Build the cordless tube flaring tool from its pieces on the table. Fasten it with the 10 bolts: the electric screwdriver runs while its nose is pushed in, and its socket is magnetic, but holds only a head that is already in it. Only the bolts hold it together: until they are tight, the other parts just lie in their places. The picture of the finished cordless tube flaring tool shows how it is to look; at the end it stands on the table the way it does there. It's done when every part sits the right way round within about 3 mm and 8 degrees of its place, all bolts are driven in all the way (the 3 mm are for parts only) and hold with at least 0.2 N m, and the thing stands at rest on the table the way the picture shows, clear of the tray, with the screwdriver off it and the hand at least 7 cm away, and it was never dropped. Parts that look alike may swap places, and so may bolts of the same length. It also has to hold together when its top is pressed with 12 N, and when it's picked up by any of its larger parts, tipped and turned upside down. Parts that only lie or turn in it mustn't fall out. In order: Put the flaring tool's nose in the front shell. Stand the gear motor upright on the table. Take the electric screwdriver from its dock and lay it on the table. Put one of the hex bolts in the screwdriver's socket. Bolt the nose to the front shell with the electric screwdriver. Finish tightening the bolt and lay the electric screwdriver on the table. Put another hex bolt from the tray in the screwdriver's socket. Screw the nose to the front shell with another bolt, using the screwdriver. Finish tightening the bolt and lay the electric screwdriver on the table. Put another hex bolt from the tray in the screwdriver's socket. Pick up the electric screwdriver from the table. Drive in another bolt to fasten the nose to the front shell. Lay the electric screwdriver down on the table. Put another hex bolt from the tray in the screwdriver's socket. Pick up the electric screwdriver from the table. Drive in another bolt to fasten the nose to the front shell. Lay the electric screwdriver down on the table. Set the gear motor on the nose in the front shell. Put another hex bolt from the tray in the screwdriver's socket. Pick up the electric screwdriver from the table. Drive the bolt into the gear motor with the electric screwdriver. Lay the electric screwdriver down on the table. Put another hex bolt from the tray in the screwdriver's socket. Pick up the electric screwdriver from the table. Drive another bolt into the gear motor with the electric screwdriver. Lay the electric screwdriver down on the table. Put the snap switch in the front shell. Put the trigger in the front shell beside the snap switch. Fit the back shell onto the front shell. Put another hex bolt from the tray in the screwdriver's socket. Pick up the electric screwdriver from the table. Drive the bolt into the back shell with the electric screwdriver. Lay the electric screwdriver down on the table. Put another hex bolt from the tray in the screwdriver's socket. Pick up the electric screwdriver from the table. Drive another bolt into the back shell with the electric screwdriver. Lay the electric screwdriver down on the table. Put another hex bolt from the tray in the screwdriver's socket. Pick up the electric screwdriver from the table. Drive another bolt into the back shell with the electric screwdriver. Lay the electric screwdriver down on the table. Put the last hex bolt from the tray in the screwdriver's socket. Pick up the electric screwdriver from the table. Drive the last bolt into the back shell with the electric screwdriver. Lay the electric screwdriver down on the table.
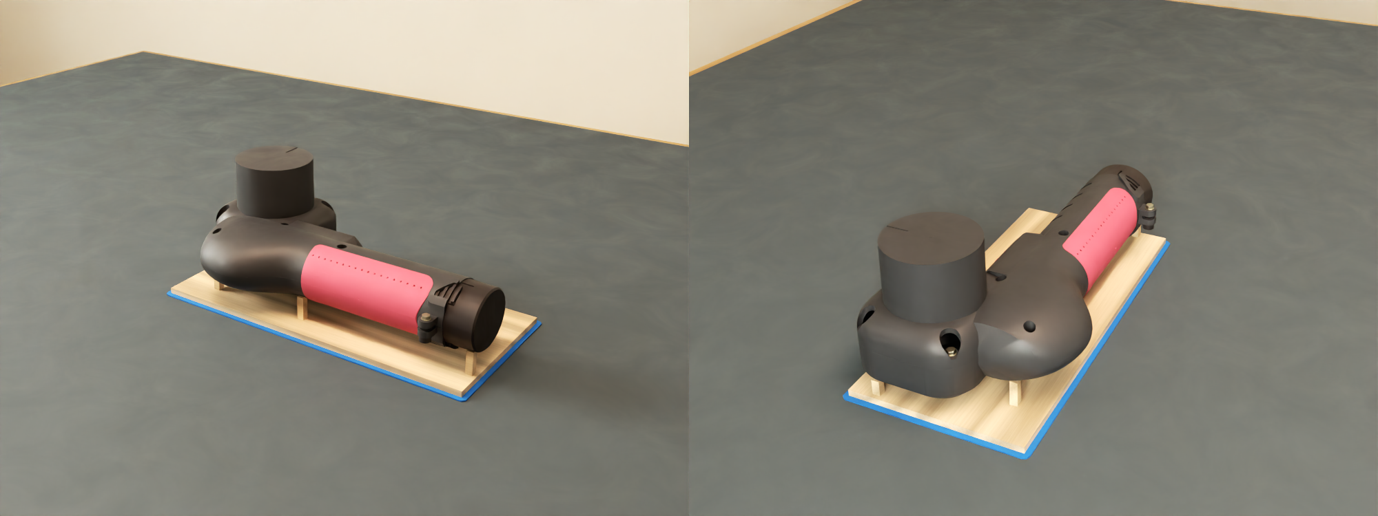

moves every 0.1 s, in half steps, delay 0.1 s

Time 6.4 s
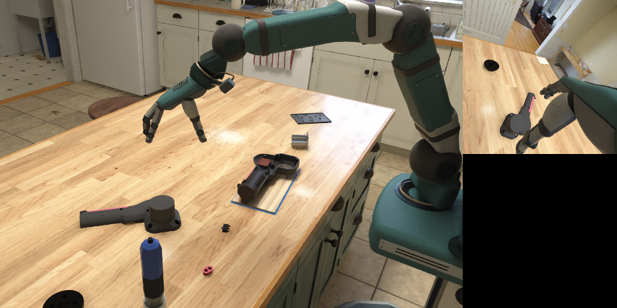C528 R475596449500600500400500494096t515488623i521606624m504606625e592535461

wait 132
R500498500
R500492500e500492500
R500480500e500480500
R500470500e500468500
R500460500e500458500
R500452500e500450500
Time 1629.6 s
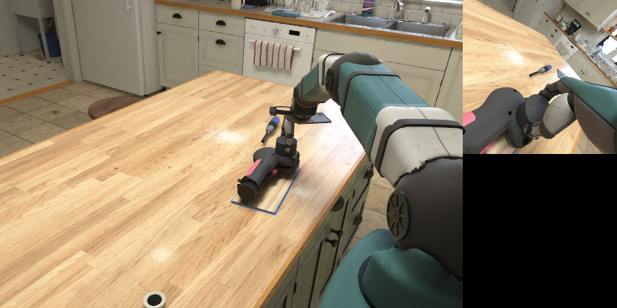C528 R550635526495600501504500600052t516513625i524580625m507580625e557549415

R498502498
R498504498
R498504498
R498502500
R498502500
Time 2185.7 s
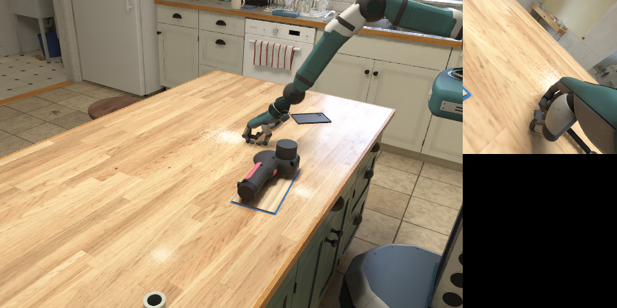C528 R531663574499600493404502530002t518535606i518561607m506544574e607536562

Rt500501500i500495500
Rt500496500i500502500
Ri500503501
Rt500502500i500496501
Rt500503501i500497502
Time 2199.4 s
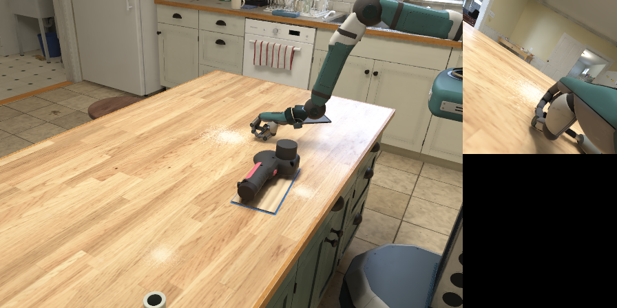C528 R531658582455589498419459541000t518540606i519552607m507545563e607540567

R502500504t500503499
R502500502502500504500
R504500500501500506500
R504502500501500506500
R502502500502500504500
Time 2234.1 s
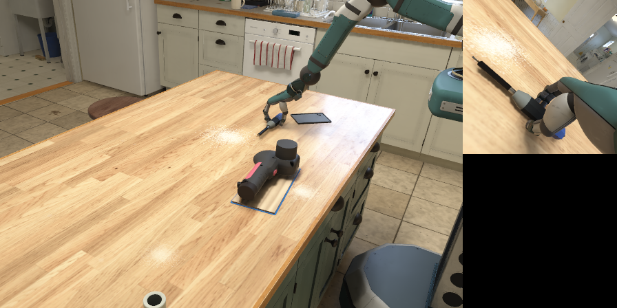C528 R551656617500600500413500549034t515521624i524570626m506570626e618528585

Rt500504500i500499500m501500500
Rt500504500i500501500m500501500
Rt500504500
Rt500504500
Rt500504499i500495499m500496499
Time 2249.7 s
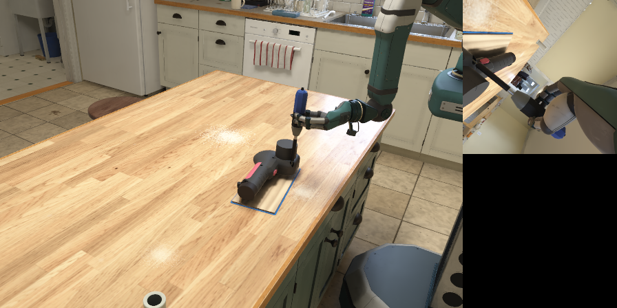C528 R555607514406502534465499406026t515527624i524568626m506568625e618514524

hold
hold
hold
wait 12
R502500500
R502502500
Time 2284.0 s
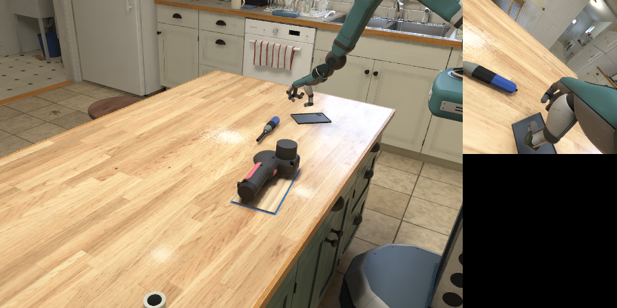C528 R579642632496600498427498569025t516516607i517569608m506544574e633511592

R584504566500526504500t501510499i500495500
R587504564498528504500t501509500i500497500
R587504564498528504500t501506500
R581508559500526504500t500502500
R568514550500520502500t500501498i501493497m500500498
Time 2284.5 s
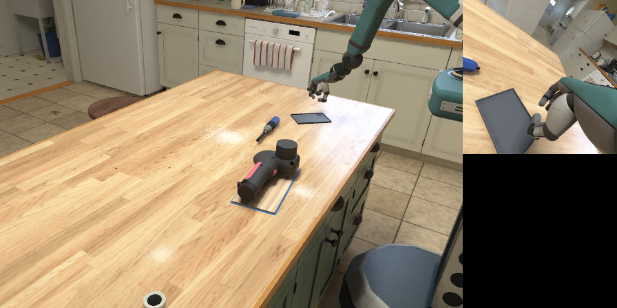C528 R600643648491600498446496584009t517529607i518563608m506544574e643510602

R551520537500514500500t501508496i502488494m500500497
R534522525500510500500t501511494i502488493m500500497
R521520516t500498501i499505502m500500502
R511512509t500496503m500500502
Rm500500502
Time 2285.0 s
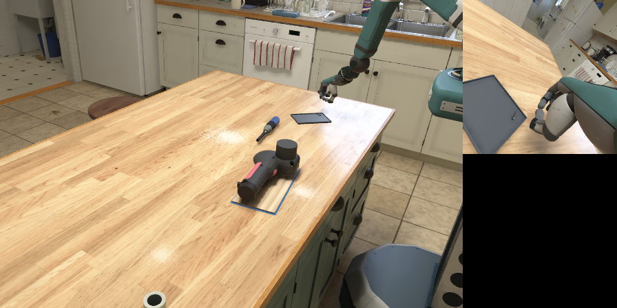C528 R607648654490600499453497588001t517534604i519556605m506543573e646514606

Rm500500501
hold
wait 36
R500500500500502502500t500498500i500502500
R498504498499508506500
R496508496499512512500
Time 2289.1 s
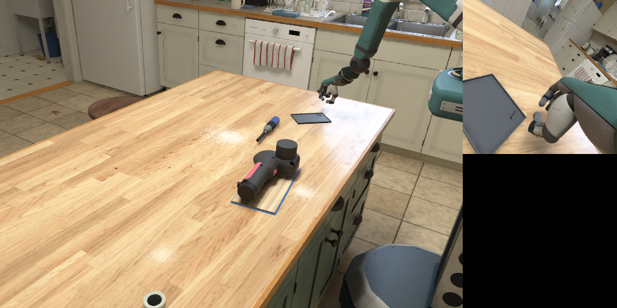C528 R608648654489599499455496589008t517530606i518564607m506543574e646514607

R495512493496518518500
R493514491496522524500
R493514489496524526500
R493512489496524526500
R495514490494522526500
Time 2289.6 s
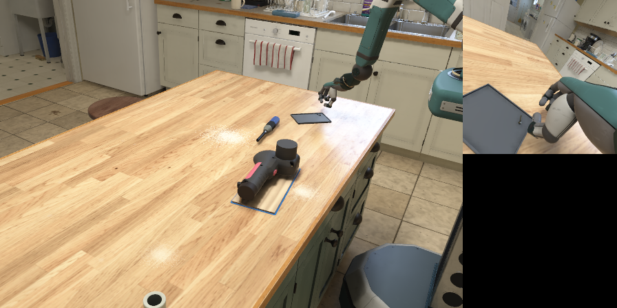C528 R605651652469595499474492596009t518530606i518564608m506543574e644519608

R493514491496522526500
R493516491496522528500
R491516491494522528500
R493518489494520528500
R493520489494518528500
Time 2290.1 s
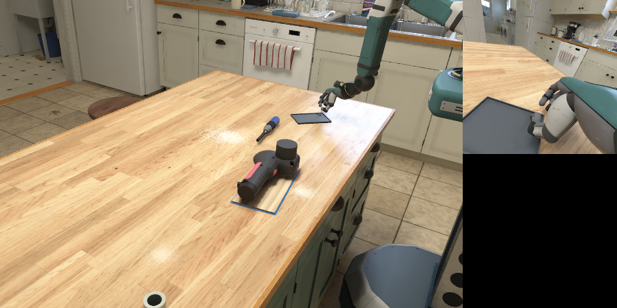C528 R602655650450586502493493600009t518530606i518564608m506543574e642525610

R493526489494518526500
R495530491494514522500
R498526496497508512500
R500518500
R500510502
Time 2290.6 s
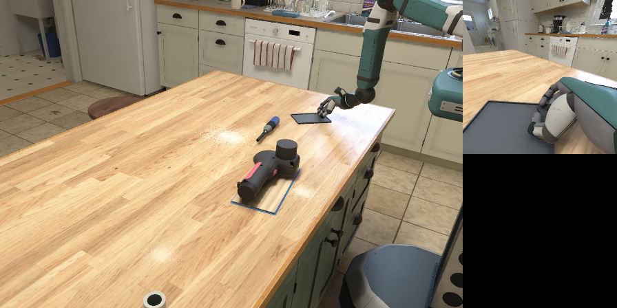C528 R601661648436576506505497600009t518530606i518564607m506543574e639535612

R500508500500500500500
R500508498i499501502
Rt500502500i499500502
Rt500505500i500497502
hold
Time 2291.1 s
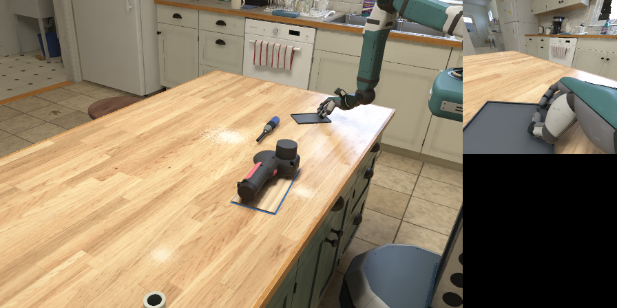C528 R601661648435576506506496600007t518530606i518562606m506543574e639536612

Rt500504500i500496501
Ri500496501
Rt500502500i500496501
Rt500497500i500496501
Ri500496501
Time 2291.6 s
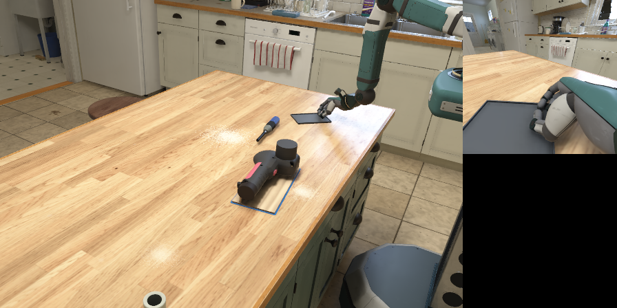C528 R601661648436576506506497600000t518536606i519557607m506543574e639536612

Ri500496500
Rt500499500i499500500
Rt500503499i500499499m500500499
Rt501506498i501497498m500500497
hold
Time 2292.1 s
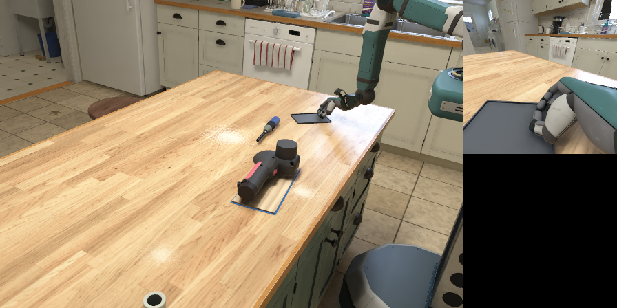C528 R601661648436576506506497600000t518534606i519554607m506543574e639536612

Ri500496499m500500497
Ri500497499m500500497
Rt500502500m500500497
Rm500500497
Rt500503499i501497499m500500497
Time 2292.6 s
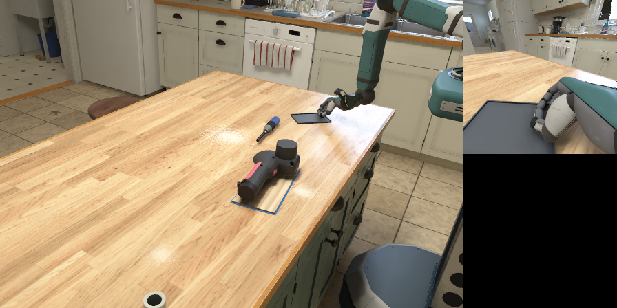C528 R601661648436576506505497600000t518537605i519552606m506544569e639536612

R500504498m500500497
R500502498m500500497
Ri500497499m500500497
R498498498t500504499m500501498
R498494498i500496499
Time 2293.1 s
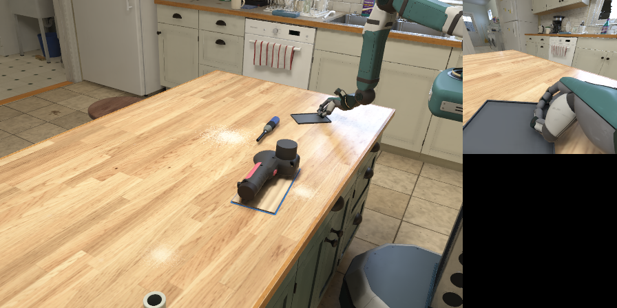C528 R601661648436576506505497600000t518538605i520551607m506544564e639536612

R500490498m500501499
R500486500t500504498i501495498
R500486500t500505497i501495497
R498490500
hold
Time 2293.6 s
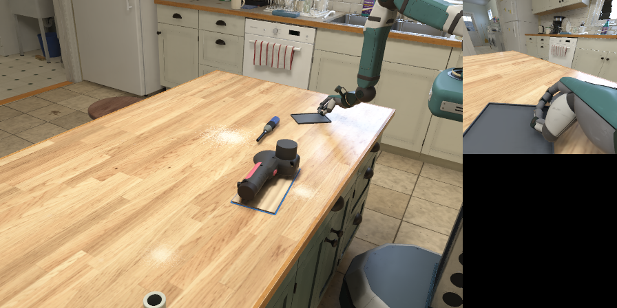C528 R601658648436576506505497600000t518538606i520551608m506545563e639533611

hold
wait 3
R499490494
R491470485500496500500
R479458468501486492500
R463460446504472480500
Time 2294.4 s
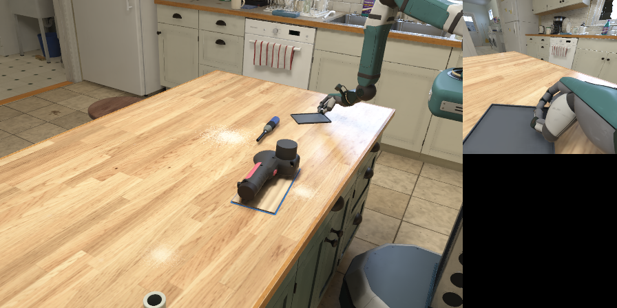C528 R599654646436577504503497600000t518538606i520551608m506545563e638528609

R452472431508460473500
R446488425509454467500
R447498421511450465500
R445500421511448465500t501505498
R447504419511446467500
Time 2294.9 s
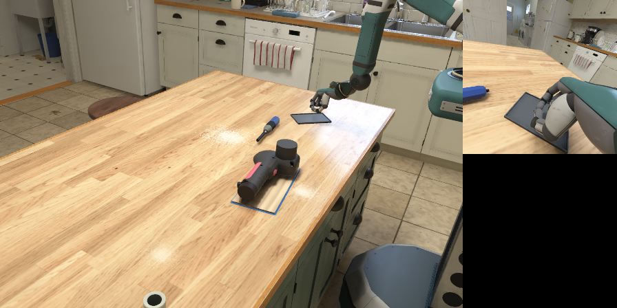C528 R589651628460591491465493593000t518538606i520551608m506545563e631518596

R447504421513446467500
R450516425513448471500
R452532429510452477500
R461544440508464483500
R475544460503480492500t500504498
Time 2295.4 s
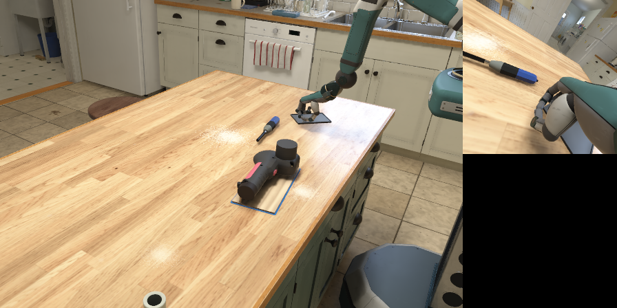C528 R577656609489599491427499568000t518539606i520550607m506545563e623520586

R488534479
R503488506500502500500
R507476513t500504498
hold
hold
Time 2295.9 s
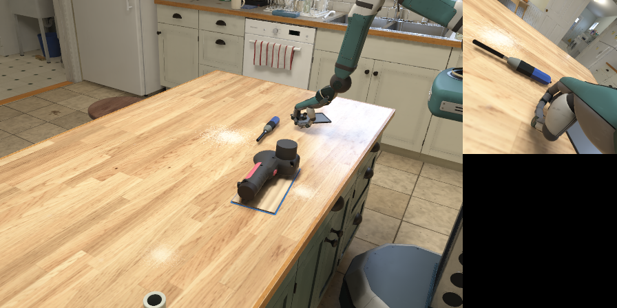C528 R576658608492599491424500565000t518539606i520550607m506545563e622520586

hold
hold
R500494500
R500480498t500500499i499502500m500499503
R500470496t500495501i499509501m500499506
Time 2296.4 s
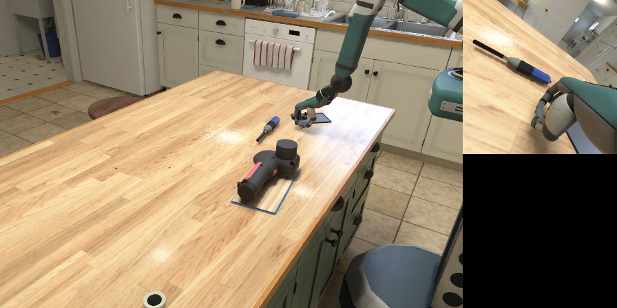C528 R576657607492599491424500565000t518539606i520550607m506545563e623519585

R502476498t500492502i498512501m500499510
R500492500500500500500
Rt500496500
Ri500502500m500500502
hold
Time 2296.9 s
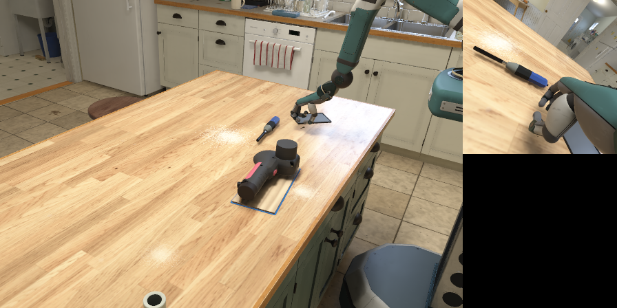C528 R576653607492599491424500565006t518531606i518562608m506543573e624516585

R500498502
R489494515502500500500
R473490532504498500500
R466488541506498503500
R470488544506498503500
R481490530
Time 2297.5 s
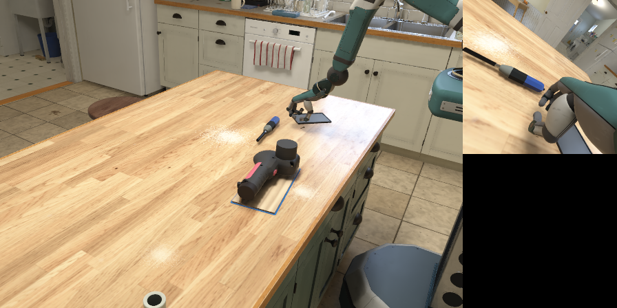C528 R572652612492599493423498564006t518531606i518562608m506543574e624517586

R493496513502498500500
hold
R502500500
hold
hold
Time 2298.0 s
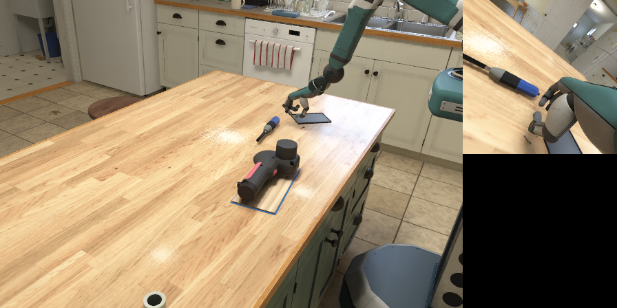C528 R569651616491600495423496563006t518531606i518563608m506543574e625517587

hold
hold
hold
hold
hold
R500500500500500500500
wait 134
Rt500501500i500499500
R508506499498502500500t500502499i500498499
R518514496496506500500t500504499i500497499m500500497
R533526493492510499500i500497499
R545536492490512497500t500500501i500500501m500500499
R541542492490512497500i500501501m500500502
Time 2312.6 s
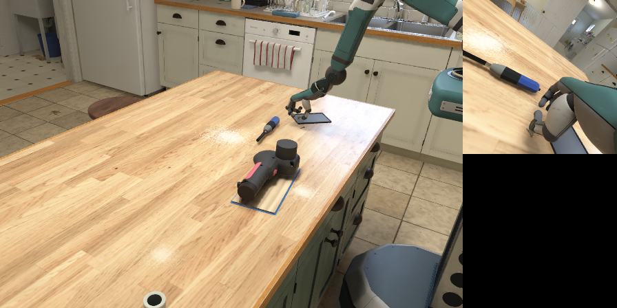C528 R574654615492599492426499567002t518535606i518560607m507543571e624519588

R528546497494508499500
R514538499t500499500m500500502
R504522500
R500508502500500500500
hold
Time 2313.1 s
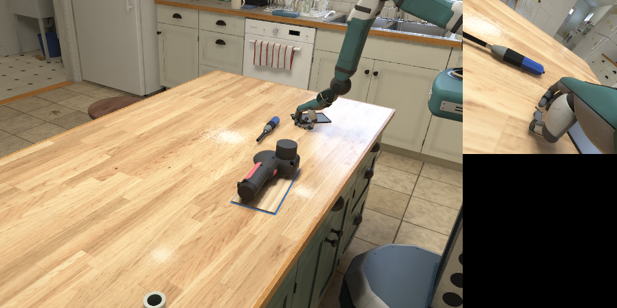C528 R579663614492599489430502571004t518533606i518561608m507543574e623525591

hold
Rt500505500i500496500
hold
Ri500496500
Ri501496501
